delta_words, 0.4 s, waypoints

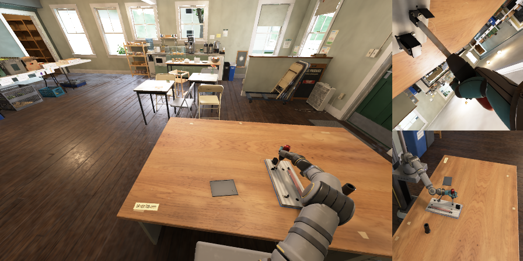R 541 559 583, 46 6 89, -89 9 45, 0, tips 31 55 85, 16 30 60, 5 29 59. Base. Camera 732, 0 59 80, 100 0 0

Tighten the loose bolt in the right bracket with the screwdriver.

R left 14 down 2 away 2 tipaway 0t498507496i502507485m499510487 B500500500
